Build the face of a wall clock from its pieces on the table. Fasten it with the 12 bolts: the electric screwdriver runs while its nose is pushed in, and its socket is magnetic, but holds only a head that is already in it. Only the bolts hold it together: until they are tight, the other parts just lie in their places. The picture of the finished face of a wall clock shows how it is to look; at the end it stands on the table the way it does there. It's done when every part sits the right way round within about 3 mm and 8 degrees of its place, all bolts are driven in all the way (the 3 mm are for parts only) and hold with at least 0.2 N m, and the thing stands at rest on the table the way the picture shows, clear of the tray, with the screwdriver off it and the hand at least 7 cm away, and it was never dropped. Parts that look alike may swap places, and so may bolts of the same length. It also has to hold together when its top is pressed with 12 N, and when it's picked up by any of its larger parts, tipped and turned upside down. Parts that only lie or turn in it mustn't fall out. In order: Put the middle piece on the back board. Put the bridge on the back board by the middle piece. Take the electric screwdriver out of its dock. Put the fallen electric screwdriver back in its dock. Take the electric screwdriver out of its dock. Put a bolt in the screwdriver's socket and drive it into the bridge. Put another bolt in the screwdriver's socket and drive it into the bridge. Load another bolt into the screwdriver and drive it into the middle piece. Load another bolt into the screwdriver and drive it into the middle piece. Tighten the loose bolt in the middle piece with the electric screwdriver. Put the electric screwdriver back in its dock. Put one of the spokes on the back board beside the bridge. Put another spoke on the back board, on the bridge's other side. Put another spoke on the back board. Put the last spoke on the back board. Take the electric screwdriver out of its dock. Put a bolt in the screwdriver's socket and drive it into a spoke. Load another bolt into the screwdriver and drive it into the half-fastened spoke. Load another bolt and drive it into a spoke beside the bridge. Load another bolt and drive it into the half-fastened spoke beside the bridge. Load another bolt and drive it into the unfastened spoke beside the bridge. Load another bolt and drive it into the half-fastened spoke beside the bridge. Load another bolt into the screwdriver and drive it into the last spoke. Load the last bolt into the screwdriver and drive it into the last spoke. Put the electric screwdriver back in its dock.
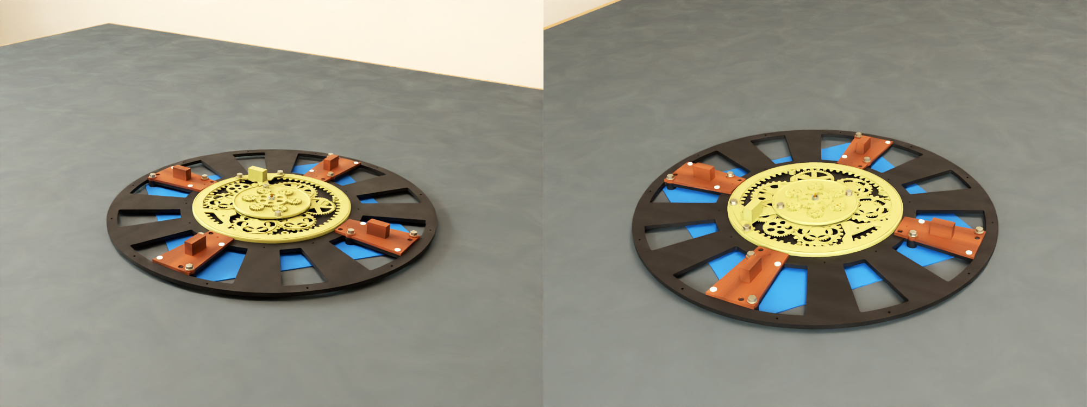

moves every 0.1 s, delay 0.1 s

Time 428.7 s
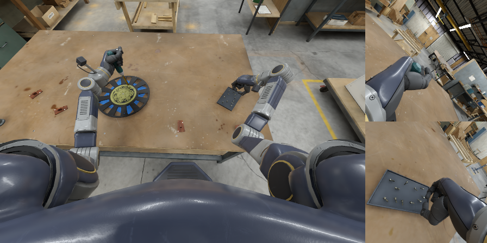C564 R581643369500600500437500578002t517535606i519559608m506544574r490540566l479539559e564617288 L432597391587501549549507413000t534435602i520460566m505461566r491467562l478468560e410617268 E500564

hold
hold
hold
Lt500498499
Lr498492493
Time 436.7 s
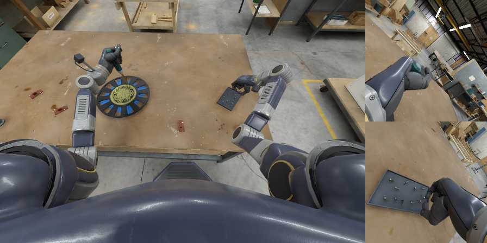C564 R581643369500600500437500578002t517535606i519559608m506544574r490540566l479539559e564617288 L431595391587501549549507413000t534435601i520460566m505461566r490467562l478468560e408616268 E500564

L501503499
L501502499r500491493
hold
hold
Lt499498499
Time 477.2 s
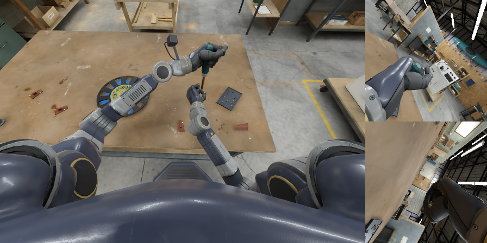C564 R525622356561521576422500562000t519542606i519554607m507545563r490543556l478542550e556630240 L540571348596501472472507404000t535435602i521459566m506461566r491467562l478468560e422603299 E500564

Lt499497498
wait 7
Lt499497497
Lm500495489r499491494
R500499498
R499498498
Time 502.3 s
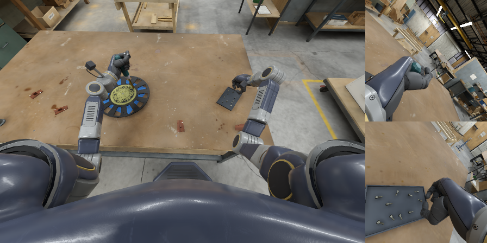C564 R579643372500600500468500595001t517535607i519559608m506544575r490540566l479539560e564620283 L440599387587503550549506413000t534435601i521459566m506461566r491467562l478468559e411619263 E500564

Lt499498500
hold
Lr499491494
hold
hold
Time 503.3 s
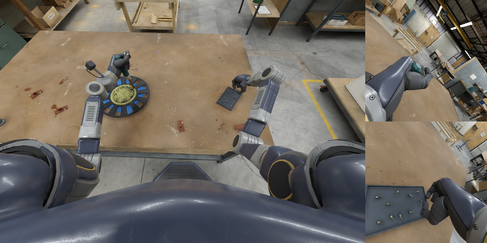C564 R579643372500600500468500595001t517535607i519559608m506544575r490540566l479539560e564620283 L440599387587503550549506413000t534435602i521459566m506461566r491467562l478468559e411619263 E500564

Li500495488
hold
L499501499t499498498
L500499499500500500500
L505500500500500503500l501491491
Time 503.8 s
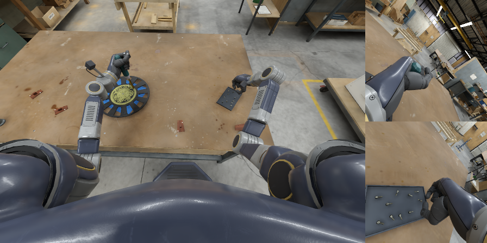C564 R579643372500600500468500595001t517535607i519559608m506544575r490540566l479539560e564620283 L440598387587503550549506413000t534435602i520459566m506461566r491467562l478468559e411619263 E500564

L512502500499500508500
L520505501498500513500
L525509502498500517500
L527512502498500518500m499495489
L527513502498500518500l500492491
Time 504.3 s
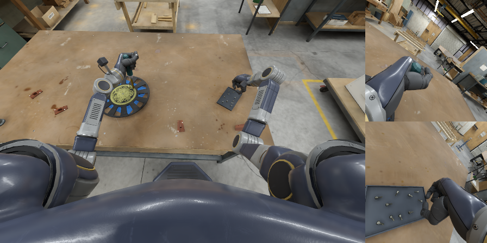C564 R580643372500600500468500595001t517535607i519559608m506544575r490540566l479539560e564620282 L450602388584522549547514413000t534435601i520459566m505461566r491467562l478468559e407616264 E500564

L523512502498500517500
L518509502498500514500t499498499
L511500501499500508500
L505492499i501495489
L500488497500500499500m500495489e496497503
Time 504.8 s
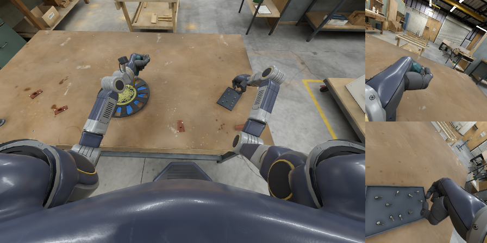C564 R580643372500600500468500595001t517535607i519559608m506544575r490540566l479539560e564620282 L460607389577542548543522412000t534435602i520459566m505461566r490467562l478468559e409616269 E500564

L496485496501500496500t499498499
L491477493501500491500
L487468491502500486500r500492493
L485463490502500484500
L486463489502500484500t499498499e493496495
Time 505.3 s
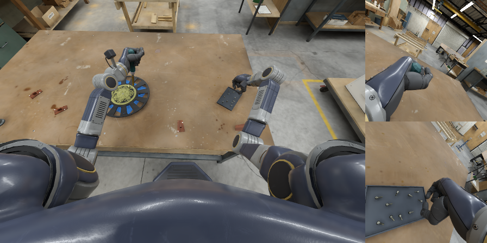C564 R580643372500600500468500595001t517535607i519559608m506544575r490540566l479539560e564620282 L456594386583526549547516413000t534435602i520459566m505461566r491467562l478468559e407615268 E500564

L489470491502500487500
L492480494502500491500
L497490497
hold
Lm500495489r499491494
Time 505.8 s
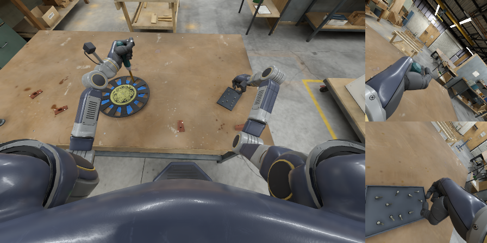C564 R580643372500600500468500595001t517535607i519559608m506544575r490540566l479539560e564620282 L451583383586510550549510413000t534435602i520459566m505461566r491467562l478468559e406615266 E500564

L500499499
hold
hold
Ll500492491
hold
hold
Lr498492493
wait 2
Lt500497498
Ri500499500 Lr499491494
R500499498500503500500
R499499498500508500500
R497499497500515500500 Lt499498498m501495489
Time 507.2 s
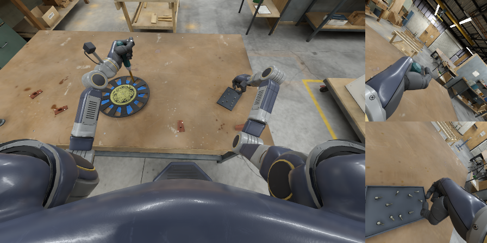C564 R580643372500600500470500595001t517535607i519559608m506544575r490540566l479539560e564620282 L451583383586510550549510413000t535434602i520459566m505461566r490467562l478468559e406615266 E500564

R495499496501521500500
R495499495501524500500
R495499496500525500500 Lr500491494
R495499496500526500500 Lt499498499
R494499496500526500500 Lm500495489
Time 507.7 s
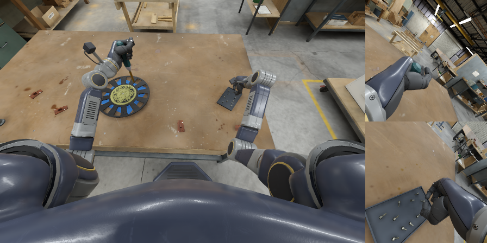C564 R577643370500600500508500600001t517535607i519559608m506544575r490540566l479539560e559624277 L451583383586510550549510413000t535434601i520459566m506461566r491467562l478468559e406615266 E500564

R494499495500526500500
R495500495500527500500
R495499496500527500500
R495499496500526500500
R495499496500526500500 Lt499498499m499495489
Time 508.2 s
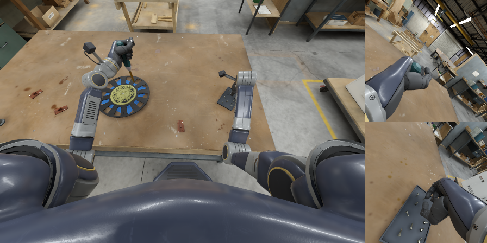C564 R574643369500600500555500584001t517535607i519559608m506544575r490540566l479539560e554625275 L451583383586510550549510413000t535434601i520459566m506461566r491467562l478468559e406615266 E500564

R495500495500526500500 Lr498491493
R495500495500525500500
R496499496499523500500
R497499497499517500500
R498499498500510500500
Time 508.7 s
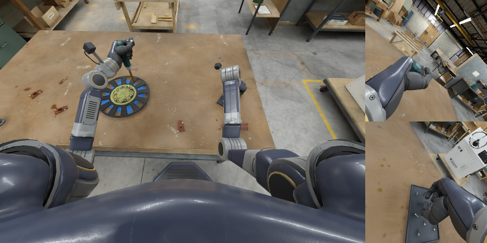C564 R571643367500600500589500546001t517535607i519559608m506544575r490540566l479539560e549622281 L451583383586510550549510413000t534435602i520459566m505461566r490467562l478468559e406615266 E500564

R500499499500505500500 Lr499491494l501491491
hold
hold
Lm500495489
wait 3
Lr500491493l500491492
Lt498498499
hold
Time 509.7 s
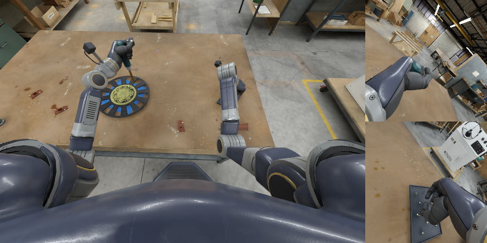C564 R571643366500600500592500540001t517535607i519559608m506544575r490540566l479539560e548621282 L451583383586510550549510413000t534435602i520459566m505461566r491467562l478468559e406615266 E500564

hold
Lt499498499
Li500494489l500492491
hold
Lm501495489r499492494
hold
hold
Lt500498498
Lr498491494
Lm500495489
Li501495489
hold
hold
hold
Lr499492493
Lm499495489
hold
hold
Lr500491494
Lt499498499
hold
Ll500492491
hold
Lm500495489
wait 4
R500500499
R500502500 Lr499492493
R500504503
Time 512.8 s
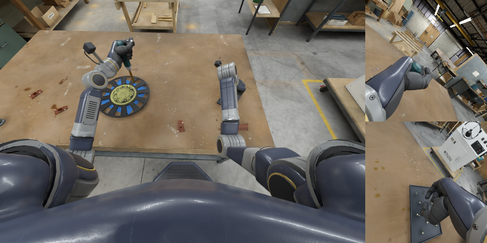C564 R571643366500600500592500540001t517535607i519559608m506544575r490540566l479539560e548621282 L451583383586510550549510413000t534435602i520459566m505461566r491467562l478468559e406615266 E500564

R500506506
R500508508
R500508507 Lm501494489
R501507505
R501507501
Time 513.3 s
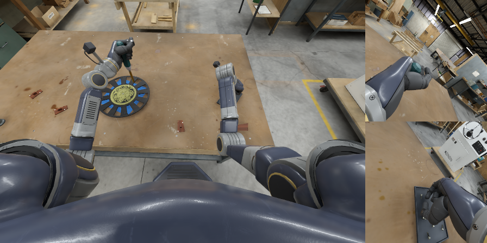C564 R570647370500600500592500540001t517535607i519559608m506544575r490540566l479539560e548620284 L451583383586510550549510413000t534435602i520459566m506461566r491467562l478468559e406615266 E500564

R500505499
R500503499 Lr498491494
R500503499
Lm500495489
R500503498500500501500 Lr499491494
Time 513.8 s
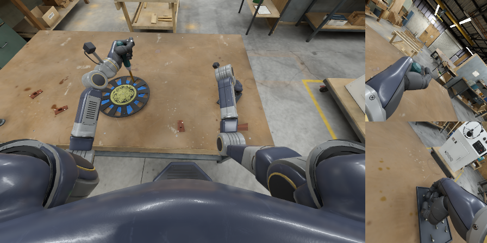C564 R571648371501600500592499540001t517535606i519558607m506544575r490540566l479539560e548620284 L451583383586510550549510413000t534435602i520459566m506461566r490467562l478468559e406615266 E500564

hold
Ri499500501
Rt500501500 Lm499495489l501491491
R501502498i499501501
R501502496
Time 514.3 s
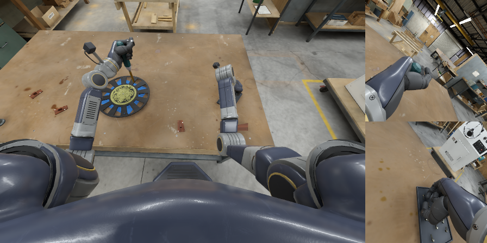C564 R571648371500600501592500540000t517536606i518558607m506544575r490540566l479539560e548621284 L451583383586510550549510413000t534435602i520459566m505461566r490467562l478468559e406615266 E500564

R502502494
R503502492
R504502491t500499500
R505502490t500502500i500498501 Lr500491494
R504502491t500501499i500498500m500500499r500500499l500500499
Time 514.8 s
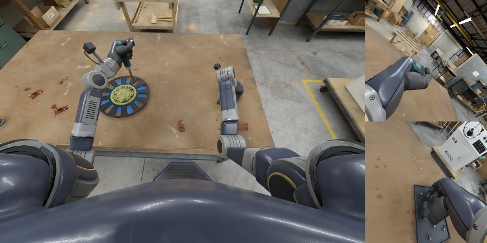C564 R572648368500600501591500540000t517536606i518558607m506544575r490540566l479539560e549622282 L451583383586510550549510413000t534435602i520459566m505461566r490467562l478468559e406615266 E500564

R504502492t501504498i501496499m500500497r500500497l500500498
R503502493t501505497i501496498m500500497l501500497 Lm500495489
R502502495t500502499i500499499m500500497r500500497 Ll500492491
Rt500503499i500498499m500500497r500500497l501501497 Lr499492493
R501502497i500498500m500500497r500500497
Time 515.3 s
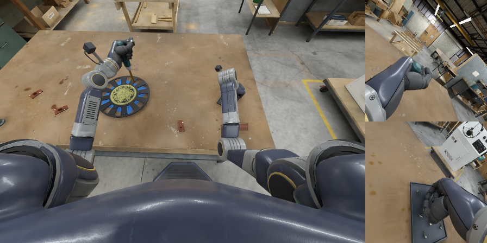C564 R573649366500600501591500540000t518540604i519554605m506543570r490540562l479539556e549623279 L451583383586510550549510413000t534435602i520459566m505461566r491467562l478468559e406615266 E500564

Rm500500497r500500497l500500498 Li501494489
Rt500503499m500500497r500501497l500500498
Ri500497499m500500497l500500498
Rt500504499m500500497r500501498l500501498
Rm500500497r500501498
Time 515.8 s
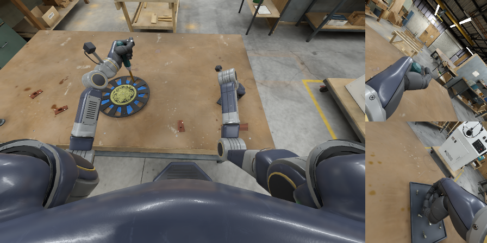C564 R573649366500600501591500540000t518540605i519553606m506544566r490541558l479540553e549623279 L451583383586510550549510413000t534435602i521459566m505461566r491467562l478468559e406615266 E500564

Rm500501498l500501499 Ll500491492
Rr500501499l500501499
R501502498m500501499r500501499 Lm501494489
Rr500501499l500501499 Lt499497499r498491494
Rr500501499
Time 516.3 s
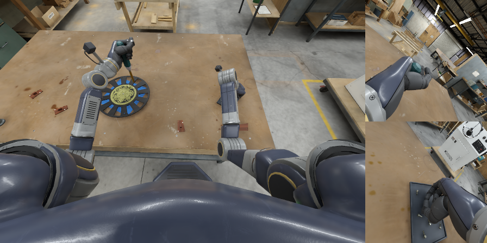C564 R573649366500600501591500540000t518540605i519554607m506545563r490542556l478541551e549623279 L451583383586510550549510413000t534435602i521459566m506461566r491467562l478468559e406615266 E500564

Ri501496498
R501501498t501509495i502492495m500500501r500500501l501500501
R501499498t502513492i503488492 Lm500495489
R500495499r499500500 Ll500492491
R500489499t502513492i501487492 Lr499491494
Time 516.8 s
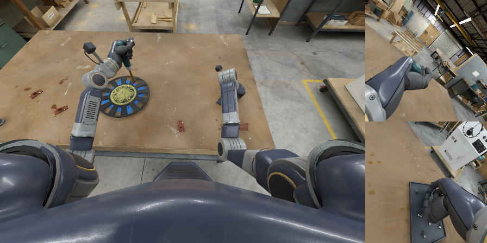C564 R573648365500600500592500540000t518541605i520554607m506545563r490542557l478542552e549623279 L451583383586510550549510413000t534435603i521459566m506461566r490467562l478468560e406615266 E500564

R500486499m500500499r500501499l500500499 Lt499498497
R500487499 Lm499495489
R500492499
Ri503487491
R501499499 Lr500491493
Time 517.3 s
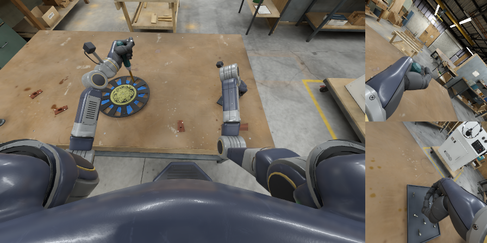C564 R573643365500600500592500540000t517541605i519553607m506545562r490543556l478542551e549622281 L451583383586510550549510413000t534434601i521459566m505461566r491467562l478468559e406615266 E500564

Lt499498499
hold
R500498499500499499500 L502498498499501500500
R497493498500497497500 L508497496499502500500t499498499
R492487497499494494500 L516495493500504500500m500495489
R486478496498489489500 L528492489500508500500
R482473494497485485500 L539489486500511500500t499498499e498495509
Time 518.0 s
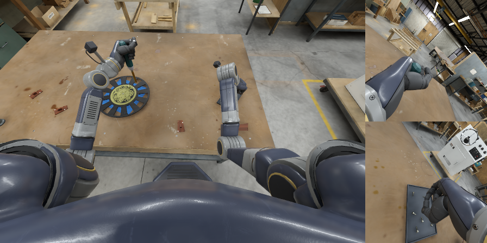C564 R571639365507600499588494547000t517541605i519553607m506545562r490543556l478542551e549622281 L456581381589509546545509411000t534435601i521459566m505461566r491467562l478468559e406615266 E500564

R482479491496483483500 L544488485500512499500r499491494
R483487490496481482500 L546488484499513499500
R484492489496481482500 L547488483499513500500t499498499e499493517
R485493489496481482500 L547489483500513500500
R485495488496481482500 L547489483500514499500r498492493
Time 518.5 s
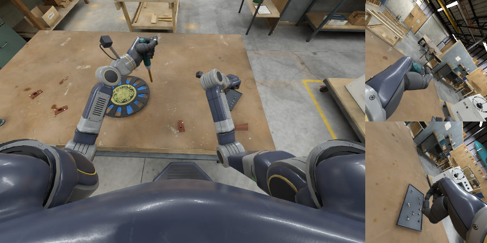C564 R561629360543590501558472576000t517541605i519553607m506545562r490543556l478542551e549626273 L484575371598507521520507402000t534435602i521459566m505461566r491467562l478468559e407612274 E500564

R485496487496481481500 L547488483499513499500e504491522
R485496487496481481500 L547488484499513499500t499498499
R484496487497481482500 L547489484500513499500m501495489e507489525
R484496487497481482500 L547489484500513500500
R484497487496481482500 L547489483500513500500
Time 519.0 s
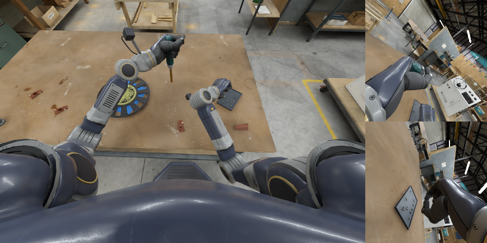C564 R554627354567573514519464591000t517541605i519553607m506545562r490543556l478542551e551629262 L507570363600505498498506400000t534435602i521459566m506461566r490467562l478468559e410608284 E500564

R482497486496481482500 L547488484500513499500e516488527
R481498485496481482500 L547489484500512499500r500491494
R481499484496481481500 L545493484500511499500
R481500484497481481500 L540499484500510499500m500495489e521495515
R481500485497481482500 L528509485500506500500
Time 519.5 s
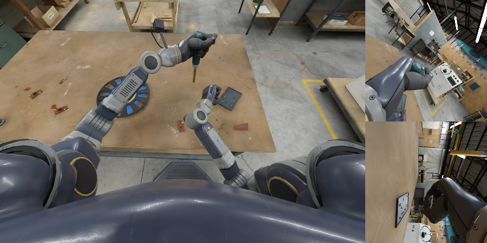C564 R544625347580548536474473593000t518541605i519553607m506545562r490543556l478542551e554631247 L532565354597502475475506403000t534435602i521459566m506461566r491467562l478468559e420603298 E500564

R481499486496481482500 L517516487t499497499l501491491
R482499489496482482500 L509515490
R482500494497483483500 L505508493m499495489
R480499503498487487500 L502504497
R479498511498491492500 Lt499497498i500494489
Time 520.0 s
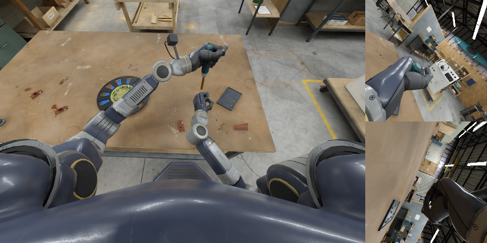C564 R534624344575526561439494579000t518541606i519553607m506545562r490543556l478542551e558629234 L540572349596502471471506404000t534435603i521459566m505461566r491467562l478468559e425606298 E500564

R481498518499495495500
R484499521500497497500 Lt499497497r498491494
R489499516500498499500
R494499509 Ll500492491
R497499503500499500500
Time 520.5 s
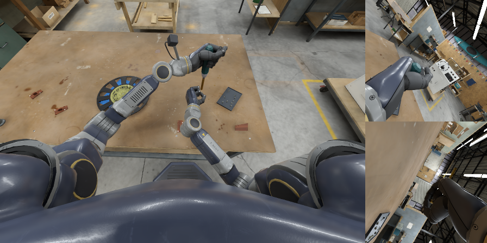C564 R525623353572521566433500574000t518541606i519553607m506545562r490543556l478542551e556630244 L540572349596502472472506404000t534434602i520459566m505461566r490467562l478468559e425606297 E500564

Lt499498498
Lm500495489
hold
hold
Li501495489r500491493
hold
Lt500498499
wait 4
Lm501495489
Lt499499499
hold
Lr498491494
hold
Lm500495489
Lt499498500
hold
hold
Lm499495489
Lr499491494
Lt499498498
R500499499500499500500
